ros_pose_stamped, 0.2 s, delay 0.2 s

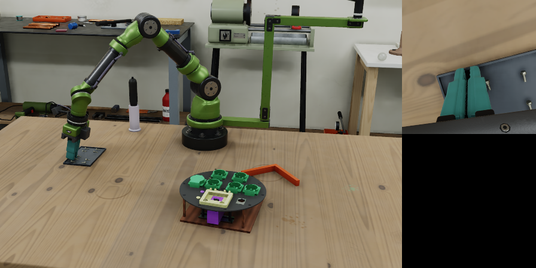R 232 -421 779, -3 -24 -97, -99 13 0, 6. Camera 1726 242 1466, -92 -14 -36, -15 99 1
pose: {position: {x: 0.2321, y: -0.4214, z: 0.7794}, orientation: {x: 0.656, y: -0.745, z: 0.080, w: 0.092}}
gripper: {position: 0.0064}

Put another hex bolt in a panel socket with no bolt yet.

pose: {position: {x: 0.2333, y: -0.4172, z: 0.7985}, orientation: {x: 0.658, y: -0.742, z: 0.085, w: 0.093}}
gripper: {position: 0.0136}
